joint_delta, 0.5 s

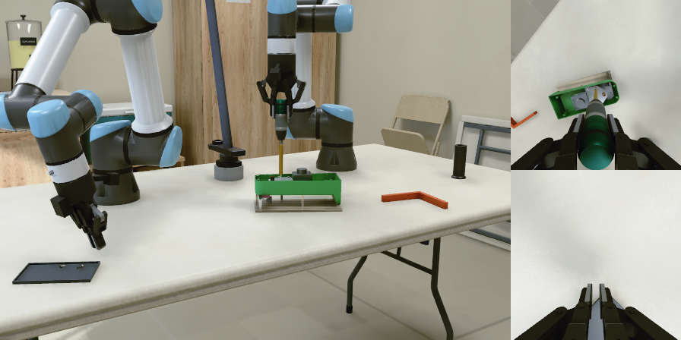R joints -41 20 110 115 80 31, 536 -607 55, -9 29 -95, 96 29 0, 10. L joints 41 11 89 99 90 -4, 400 -51 277, 0 0 -100, -71 -71 0, 33. Camera 1699 -909 452, -84 50 -21, 51 86 0

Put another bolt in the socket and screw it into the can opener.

R520518517683596547500 L500500498498500500491
